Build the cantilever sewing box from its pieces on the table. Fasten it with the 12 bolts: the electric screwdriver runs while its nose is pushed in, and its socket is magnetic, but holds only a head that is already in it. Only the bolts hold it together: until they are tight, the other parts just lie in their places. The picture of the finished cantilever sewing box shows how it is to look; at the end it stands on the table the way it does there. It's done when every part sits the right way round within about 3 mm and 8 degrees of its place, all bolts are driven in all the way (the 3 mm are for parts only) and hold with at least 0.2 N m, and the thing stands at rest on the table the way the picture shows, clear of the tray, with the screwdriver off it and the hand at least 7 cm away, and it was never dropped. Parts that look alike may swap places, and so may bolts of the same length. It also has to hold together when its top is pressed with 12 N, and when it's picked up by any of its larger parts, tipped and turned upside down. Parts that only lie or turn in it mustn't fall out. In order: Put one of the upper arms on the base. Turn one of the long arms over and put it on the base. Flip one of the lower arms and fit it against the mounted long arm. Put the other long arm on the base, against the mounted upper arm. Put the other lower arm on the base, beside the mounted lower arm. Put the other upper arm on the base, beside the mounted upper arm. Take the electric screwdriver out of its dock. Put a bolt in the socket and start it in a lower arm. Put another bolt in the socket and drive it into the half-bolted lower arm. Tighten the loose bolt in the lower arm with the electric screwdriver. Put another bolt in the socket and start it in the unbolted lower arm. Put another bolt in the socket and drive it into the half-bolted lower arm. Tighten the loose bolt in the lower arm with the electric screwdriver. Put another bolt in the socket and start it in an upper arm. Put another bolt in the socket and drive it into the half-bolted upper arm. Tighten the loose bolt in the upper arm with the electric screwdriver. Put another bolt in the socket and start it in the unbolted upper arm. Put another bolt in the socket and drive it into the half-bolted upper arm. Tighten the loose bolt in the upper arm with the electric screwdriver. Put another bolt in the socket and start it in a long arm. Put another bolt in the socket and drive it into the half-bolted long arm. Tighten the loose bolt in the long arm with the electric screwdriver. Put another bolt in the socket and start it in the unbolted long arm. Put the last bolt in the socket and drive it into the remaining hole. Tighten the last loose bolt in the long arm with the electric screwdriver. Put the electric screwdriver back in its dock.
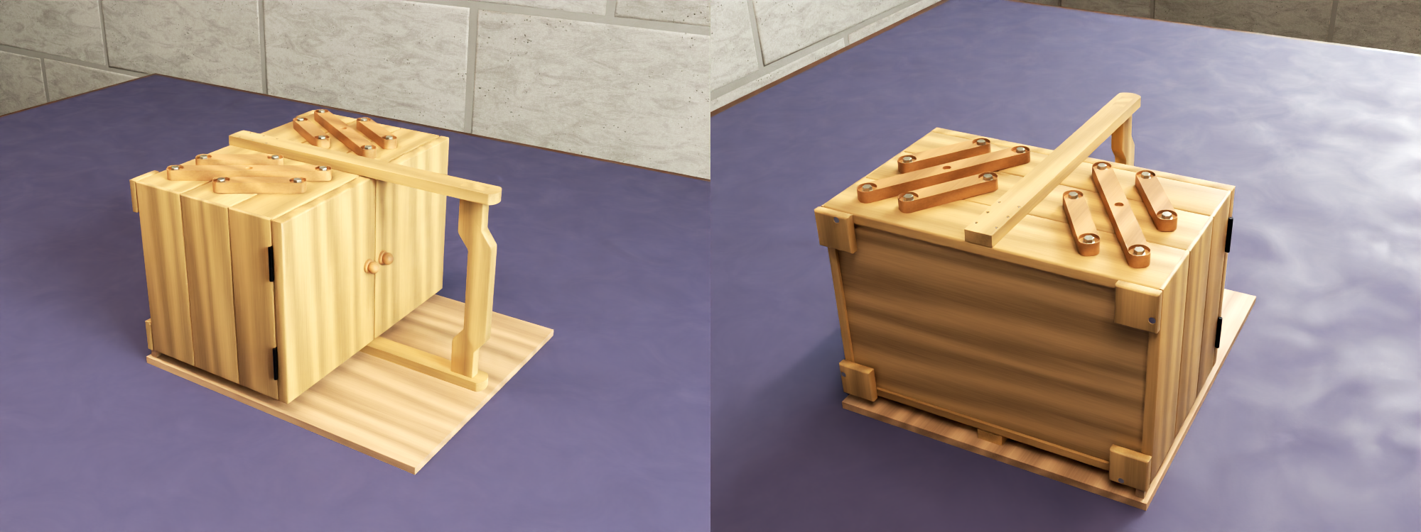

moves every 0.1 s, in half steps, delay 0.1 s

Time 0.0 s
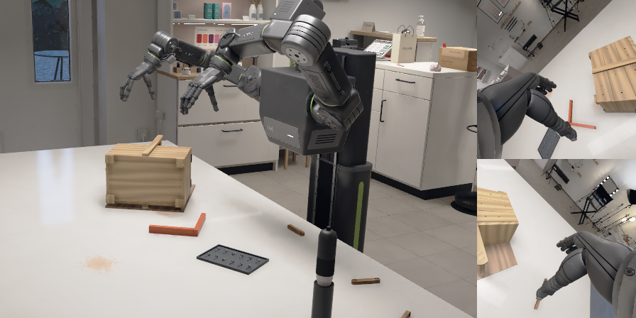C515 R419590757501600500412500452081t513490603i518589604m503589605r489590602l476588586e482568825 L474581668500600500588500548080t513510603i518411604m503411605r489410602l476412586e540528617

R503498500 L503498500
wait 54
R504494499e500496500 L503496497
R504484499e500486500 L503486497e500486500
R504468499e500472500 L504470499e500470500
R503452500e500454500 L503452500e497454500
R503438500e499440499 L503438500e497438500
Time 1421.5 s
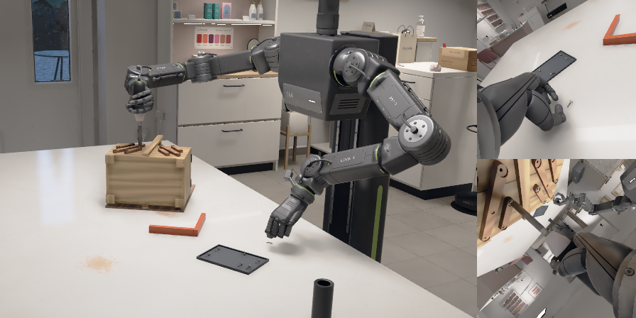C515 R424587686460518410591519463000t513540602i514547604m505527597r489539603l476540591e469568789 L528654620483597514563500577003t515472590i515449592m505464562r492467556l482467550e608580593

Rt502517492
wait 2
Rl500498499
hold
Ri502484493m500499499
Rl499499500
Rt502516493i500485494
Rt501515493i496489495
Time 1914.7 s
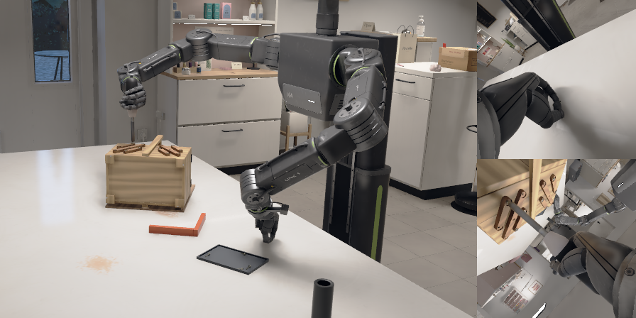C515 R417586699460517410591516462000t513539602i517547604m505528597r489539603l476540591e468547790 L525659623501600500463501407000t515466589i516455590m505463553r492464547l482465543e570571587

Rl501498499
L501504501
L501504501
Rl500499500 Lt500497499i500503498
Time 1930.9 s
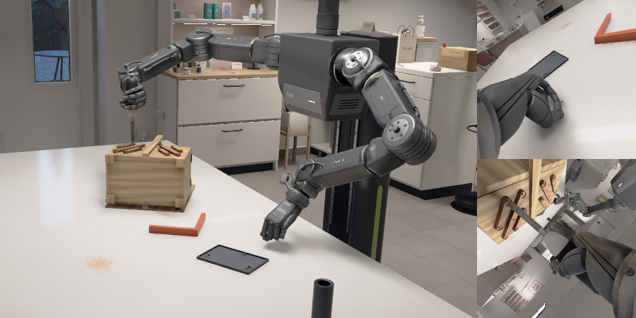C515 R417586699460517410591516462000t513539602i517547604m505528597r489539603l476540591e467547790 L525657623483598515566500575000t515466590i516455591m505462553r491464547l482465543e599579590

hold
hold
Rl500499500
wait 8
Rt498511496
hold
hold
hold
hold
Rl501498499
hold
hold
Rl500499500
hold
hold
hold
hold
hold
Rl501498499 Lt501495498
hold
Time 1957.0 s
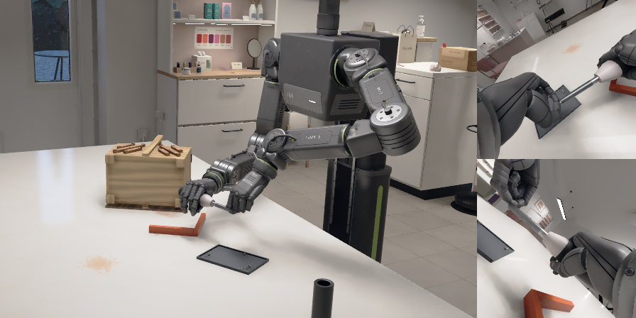C515 R475642627469571437470430436000t513538602i516546604m505528597r489539603l476541591e524624738 L502636612483598515566500575000t513465590i516455592m505462552r491464547l481465542e589572586

R503496503
R500496503
R500496503 Lt505483488
hold
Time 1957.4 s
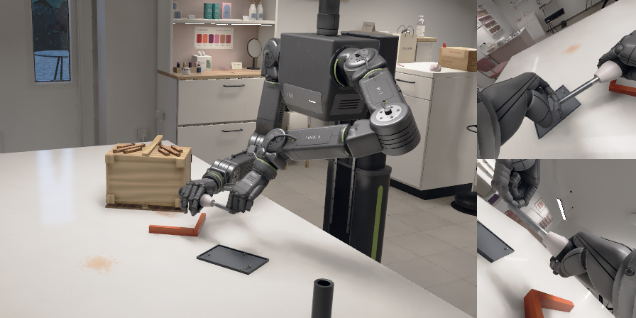C515 R475641627469571437470430436000t513538602i516546604m505528597r489539603l476541591e524624738 L502636612483597515566500575000t514465590i516455592m505462552r491464547l481465542e588572586

hold
hold
hold
Ri501491497l501498499
hold
hold
hold
Rt499512496
Rl501500500
hold
Rt499513495
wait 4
Rl500499500
hold
hold
hold
Rt500513495
hold
hold
hold
Ri498491496l501498499
hold
hold
hold
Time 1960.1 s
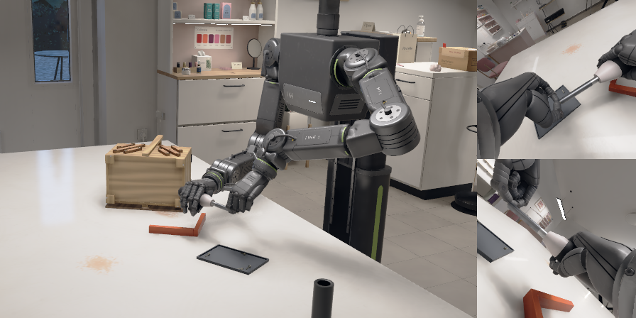C515 R475641627468571437470430436000t513538602i516546604m505528597r489539603l477540591e524624738 L502636612483597515566500575000t514465590i516455592m505462552r491464547l481465542e588572586

hold
Rl501500500 Lt505483489
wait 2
Lt505483488
hold
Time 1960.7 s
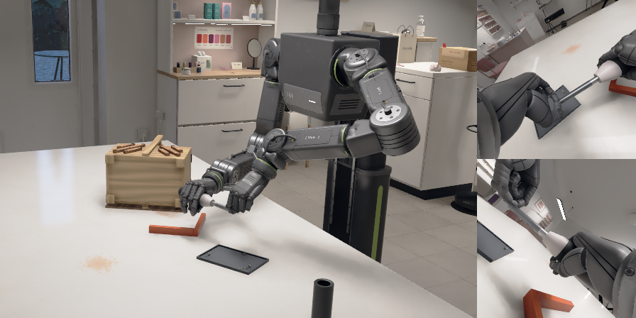C515 R475641627468571437470430436000t513538602i516546604m505528597r489539603l476541591e524624738 L502636612483597515566500575000t515465590i516455592m505462552r491464547l481465542e588572586

Rl500499500
hold
hold
hold
hold
hold
Ri500492497
hold
hold
hold
Rm500500501
Rt499513494
hold
Rt499513495m500499499
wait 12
Rl502498499
hold
hold
Rm500499499l501499500
Li504516486
Lt505485491i504514489
Lt502494497i501507496
Lt500501500i500499500
hold
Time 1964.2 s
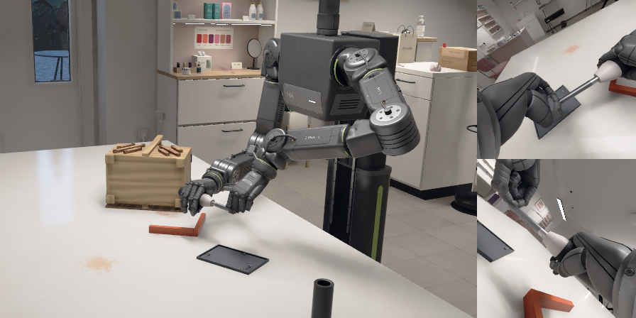C515 R475641627468571437470430436000t513538602i516546604m505528597r489539603l476540591e524624739 L502636612483597515566500575000t514466590i516455592m505462552r491464547l481465542e588572586

Lt500502500i500498500
Lt500503500i499497500
Lt500506501i499495500
Lt500504500i499495500m500501504r500502502l500500501
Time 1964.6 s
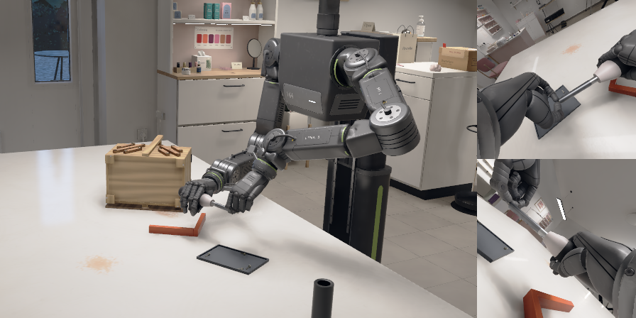C515 R475641627468571437469430436000t513538602i516547604m505528597r489539603l476540591e524624738 L502636612483598515566500575000t514469590i515451592m505462552r491464547l481465542e588572586

Rl501499500 Lt500503500i499496500m500502506r500501505l501501504
Li500499500m500501507r500501504l501501503
Lm500500505l501501505
Rl501498499 Li500501500m500499504r500501504
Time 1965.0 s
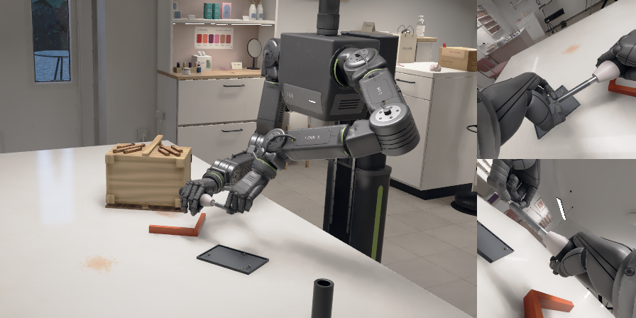C515 R475641627468571437469430436000t513538602i516547604m505528597r489539603l476540592e524624738 L502636612483597515566500575003t514472590i515448592m506464560r491466551l482467546e588572586

Lm500500502l500501503
Lr500500503
Rt499513494 Lm500500501l500500501
hold
Lr500500501
hold
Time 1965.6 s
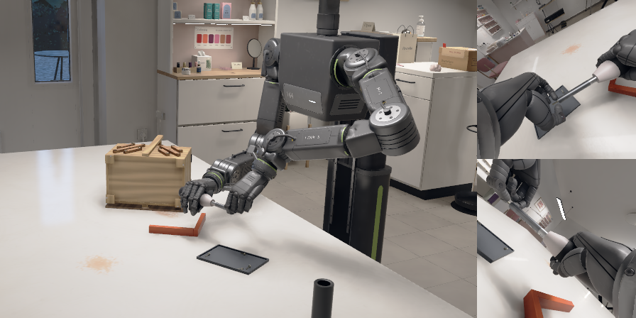C515 R475641627468571437469430436000t513539602i516547604m505528597r489539603l476539591e524624738 L502636612483597515566500575003t514472590i515449592m506464562r491466556l482467550e588572586

Rt499512495
hold
Rl500499500
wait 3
Ri501492498
hold
Rl501498499
hold
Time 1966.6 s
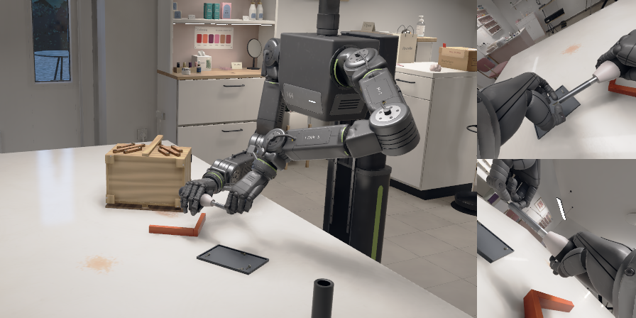C515 R475641627468571437469430436000t513539602i518547604m505528597r489539603l477540591e524624738 L502636612483597515566500575003t514472590i515449592m506464562r491466556l482467550e588572586

Ri499491496
hold
hold
Ri499492497
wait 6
Rl500499500
hold
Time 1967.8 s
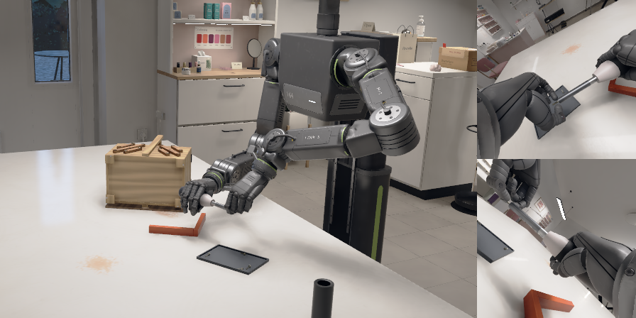C515 R475641627468571437469430436000t513539602i517547604m505528597r489539603l476540591e524624738 L502636612483597515566500575003t514472590i515449592m506464562r491466556l482467550e588572586

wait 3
L501496501
R498498504 L506492500
R497498506l501498499 L507488493499500499500
R495496510 L512488483
R493496513m500498498 L514494468496498496500
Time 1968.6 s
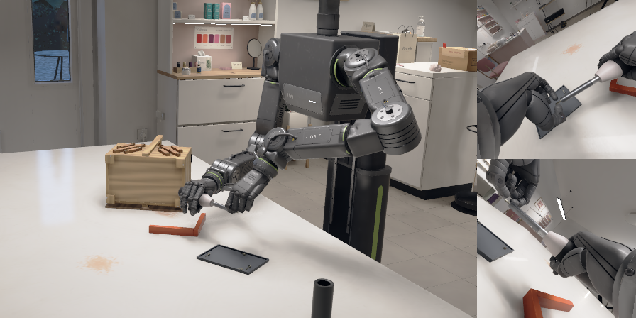C515 R474641627468571437469430436000t513539602i517547604m505528597r489539603l477539591e524624739 L503635611484598514566500575003t514472590i515449592m506464562r491466556l482467550e590571586

R488496514 L516508449493496493500
R487496515t498512496l500499500 L516526433492494488500
R485492517501498501500m501499499 L515544417490492487500
R484480518501496507500t498512495e464498523 L515554408489490486500
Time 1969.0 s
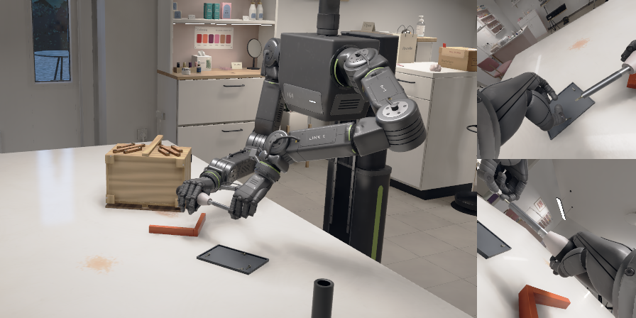C515 R472641629468571437469430436000t513538602i517547604m505527596r489539603l476540591e522624741 L505638601489599511564499577003t514472590i515449592m506464562r491466556l482467550e592570586

R481464521502492514500 L517560404486490485500
R478444523504488521500m500499499 L515560408486490485500
R477428528505484528500 L515556414488490487500
R474412528506480536500 L513546430489492488500
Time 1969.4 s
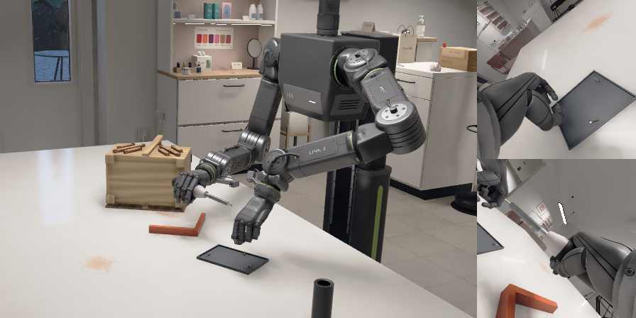C515 R469634632464569437481428433000t513539602i517547604m505528596r489539603l476540591e512623747 L508648585497600504560499580003t514472590i515449592m506464562r491466556l482467550e591572586

R474402530506478538500 L510534449492494491500
R474398530507476540500 L507522466e487502501
R472396532509476541500
R472396532509476541500l501498499
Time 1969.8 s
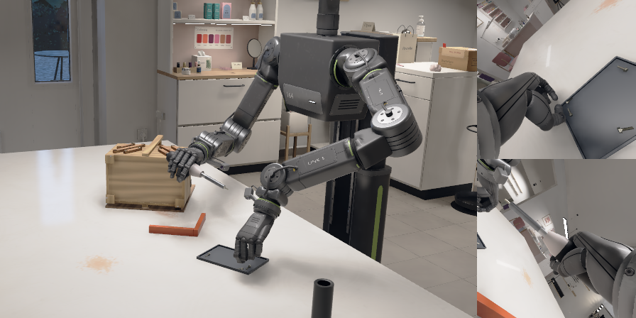C515 R464618637458562434505429429000t513539602i517547604m505528596r489539603l476540591e494615755 L509653577500600500558499582003t514472590i515449592m506464562r491466556l482467550e589572586

R472396532509476541500m500499500
R471398533509476541500
R468398533507476543500
R464406537507476543500l500499500
